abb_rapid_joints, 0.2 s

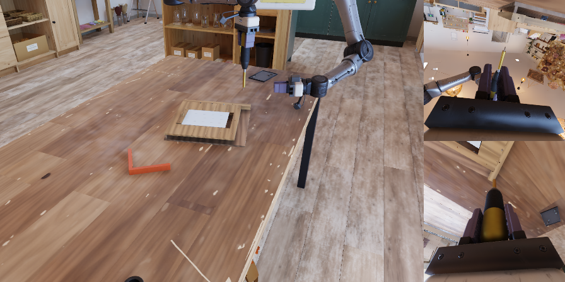R joints 80 41 -86 115 -98 91 -51, 461 -155 296, 1 0 -100, -82 -57 -1, 36. L joints 21 23 -51 84 125 -47 81, 429 -15 105, 0 -100 -6, 100 0 0, 13. Torso joints 416. Base. Camera 1817 -129 650, -85 -10 -51, -12 99 0
T_ROB_R: MoveAbsJ [80.4,41.4,-85.8,115.3,-97.9,91.1,-51.5], vmax, fine, tool0;
T_ROB_R: g_MoveTo 35.6;
T_ROB_L: MoveAbsJ [21.0,23.5,-51.1,84.1,125.1,-47.3,80.9], vmax, fine, tool0;
T_ROB_L: g_MoveTo 13.5;
Set_torso [416.4];
Set_base [0.0,0.0,0.0];

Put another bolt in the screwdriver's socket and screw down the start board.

T_ROB_R: MoveAbsJ [78.3,45.1,-86.4,113.7,-99.9,89.0,-54.6], vmax, fine, tool0;
T_ROB_R: g_MoveTo 0.3;
T_ROB_L: MoveAbsJ [21.0,23.4,-51.1,84.0,125.1,-47.3,80.8], vmax, fine, tool0;
